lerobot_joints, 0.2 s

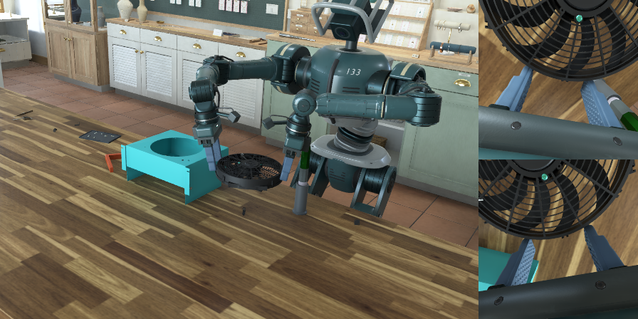R joints 93 21 -91 58 -76 90 -81, 579 -123 204, -10 18 -98, 89 46 0, 63. L joints 98 27 -96 95 -84 77 6, 484 55 198, 7 -16 -98, -88 -48 1, 62. Torso joints 365. Base. Camera 1630 722 770, -75 -54 -38, -60 80 5
{"right_j1.pos": 93.4, "right_j2.pos": 21.2, "right_j3.pos": -91.1, "right_j4.pos": 57.6, "right_j5.pos": -75.6, "right_j6.pos": 90.2, "right_j7.pos": -81.1, "right_grip.pos": 58, "left_j1.pos": 97.9, "left_j2.pos": 27.5, "left_j3.pos": -96.3, "left_j4.pos": 94.9, "left_j5.pos": -84.0, "left_j6.pos": 76.5, "left_j7.pos": 5.7, "left_grip.pos": 56, "t1.pos": 365.2, "forward.pos": 0.0, "left.pos": 0.0, "turn_left.pos": 0.0}

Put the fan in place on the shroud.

{"right_j1.pos": 92.6, "right_j2.pos": 20.6, "right_j3.pos": -90.0, "right_j4.pos": 58.7, "right_j5.pos": -73.1, "right_j6.pos": 89.7, "right_j7.pos": -80.8, "right_grip.pos": 55, "left_j1.pos": 97.6, "left_j2.pos": 27.2, "left_j3.pos": -95.3, "left_j4.pos": 94.9, "left_j5.pos": -85.1, "left_j6.pos": 73.2, "left_j7.pos": 7.0, "left_grip.pos": 55, "t1.pos": 365.4, "forward.pos": 0.0, "left.pos": -6.2, "turn_left.pos": 0.0}
